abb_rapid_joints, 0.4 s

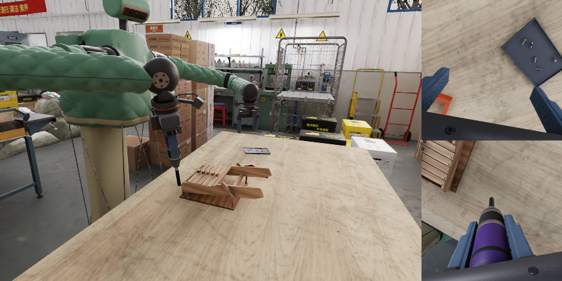R joints 82 84 -84 117 -82 81 -8, 615 -499 1016, 2 22 -98, 64 -76 -16, 34. L joints 73 54 -83 118 77 -88 28, 664 229 913, 0 0 -100, 57 82 0, 110. Torso joints 695. Camera 946 -1071 1248, -34 89 -29, 93 37 3
T_ROB_R: MoveAbsJ [82.0,84.3,-83.7,116.6,-81.6,81.0,-8.0], vmax, fine, tool0;
T_ROB_R: g_MoveTo 33.7;
T_ROB_L: MoveAbsJ [72.5,54.4,-82.7,118.4,77.3,-88.3,28.5], vmax, fine, tool0;
T_ROB_L: g_MoveTo 110.0;
Set_torso [695.5];

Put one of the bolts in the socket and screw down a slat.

T_ROB_R: MoveAbsJ [82.4,79.5,-85.1,120.2,-80.6,76.3,-0.3], vmax, fine, tool0;
T_ROB_R: g_MoveTo 23.8;
T_ROB_L: MoveAbsJ [71.4,62.6,-82.2,117.1,78.0,-85.8,12.8], vmax, fine, tool0;
Set_torso [699.6];
